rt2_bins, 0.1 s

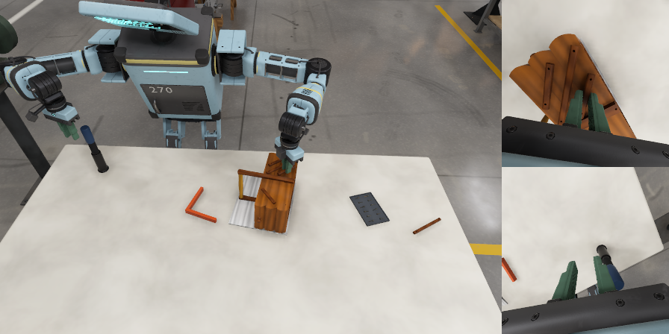R 401 -309 1051, 0 0 -100, -34 -94 0, 27. L 414 473 933, 0 -1 -100, 82 57 0, 11. Base. Camera 1283 387 1823, -70 -4 -71, -5 100 0

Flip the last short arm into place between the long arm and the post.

0 128 128 128 128 128 128 191 128 129 127 128 128 128 236 128 128 128
